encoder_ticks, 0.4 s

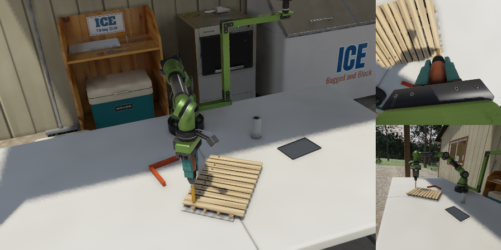R joints 23 49 21 51 -45 97 92, 547 -125 923, 1 1 -100, 79 -62 1, 33. Camera 1477 -346 1622, -85 20 -49, 27 96 -8
2305,2608,2292,2632,1534,3154,3098,33

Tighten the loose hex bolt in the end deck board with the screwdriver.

2307,2614,2293,2637,1539,3143,3103,0
